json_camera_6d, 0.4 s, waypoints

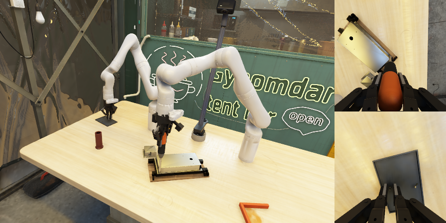R -447 38 1481, -8 91 41, -76 21 -61, 12. L -24 131 886, -8 91 41, -56 30 -78, 35. Camera 1484, 8 -91 -42
{"right": {"position": [-0.447, 0.038, 1.481], "rotation": [0.642, 0.366, -0.674, -0.763, 0.211, -0.612], "gripper": 0.012}, "left": {"position": [-0.024, 0.131, 0.886], "rotation": [0.827, 0.294, -0.479, -0.556, 0.300, -0.775], "gripper": 0.035}}

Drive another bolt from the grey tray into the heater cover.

{"right": {"position": [-0.448, 0.046, 1.484], "rotation": [0.643, 0.366, -0.673, -0.762, 0.211, -0.612], "gripper": 0.012}, "left": {"position": [-0.024, 0.131, 0.887], "rotation": [0.827, 0.294, -0.480, -0.556, 0.301, -0.775], "gripper": 0.025}}
